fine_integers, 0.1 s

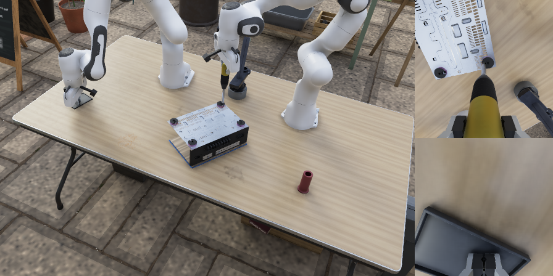R 465 -686 16, 0 0 -100, 96 29 0, 3. L 266 18 321, 0 0 -100, -71 -71 0, 37. Camera 1611 505 1215, -68 -28 -68, -42 91 5
46489,-68640,1618,-18697,-25187,19,252,26635,1805,32065,-28997,12013,29,3665

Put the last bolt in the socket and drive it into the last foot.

46482,-68592,2268,-18701,-25189,15,533,26685,1706,32465,-29002,12010,31,0
